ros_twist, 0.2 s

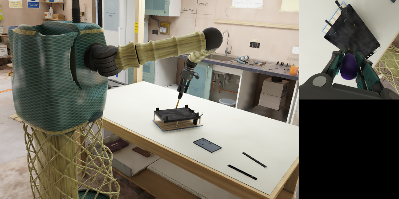R 731 -253 240, -17 17 -97, -98 3 18, 32. Base. Camera -808 -1196 800, 73 59 -34, 64 -77 4

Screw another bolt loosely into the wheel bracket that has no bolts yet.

twist: {linear: {x: -0.004, y: 0.026, z: -0.020}, angular: {x: 0.00, y: 0.00, z: 0.00}}
gripper: {position: 0.000}
cmd_vel: {linear: {x: 0.000, y: 0.000}, angular: {z: 0.00}}
